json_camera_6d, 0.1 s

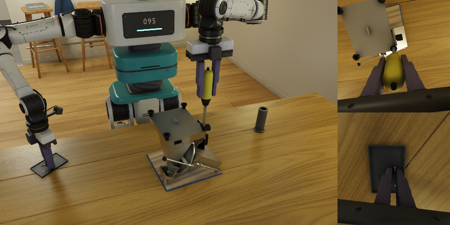R -446 193 1067, 0 85 53, 71 37 -59, 10. L 118 -64 895, 0 85 53, 95 -17 27, 34. Base. Camera 753, 0 -85 -53
{"right": {"position": [-0.446, 0.193, 1.067], "rotation": [0.701, -0.380, 0.603, 0.713, 0.374, -0.593], "gripper": 0.010}, "left": {"position": [0.118, -0.064, 0.895], "rotation": [-0.316, -0.498, 0.808, 0.949, -0.169, 0.267], "gripper": 0.034}, "base": [0.000, 0.000, 0.000]}

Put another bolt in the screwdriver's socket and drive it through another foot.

{"right": {"position": [-0.445, 0.197, 1.069], "rotation": [0.703, -0.379, 0.602, 0.712, 0.375, -0.594], "gripper": 0.010}, "left": {"position": [0.118, -0.059, 0.898], "rotation": [-0.305, -0.502, 0.809, 0.952, -0.163, 0.258], "gripper": 0.024}, "base": [0.000, 0.000, 0.000]}
